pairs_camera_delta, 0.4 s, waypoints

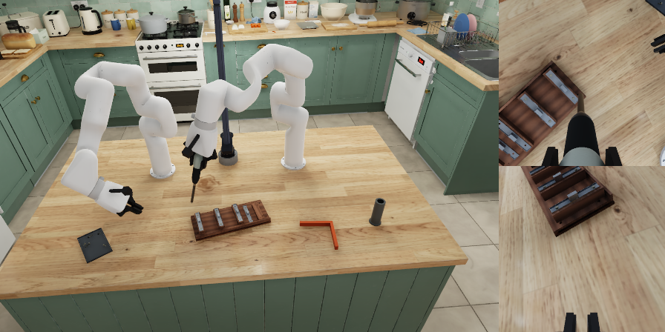R -445 166 1332, 74 49 45, -14 78 -61, 8. L -182 -17 1215, -23 80 55, -88 -41 22, 34. Camera 1028, -3 -80 -60

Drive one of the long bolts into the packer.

R: position x=-47 y=+9 z=-5 rotation rx=+20.5 ry=+8.5 rz=+19.7 grip=+1 | L: position x=+101 y=+20 z=+6 rotation rx=+0.6 ry=+6.1 rz=-8.5 grip=-34
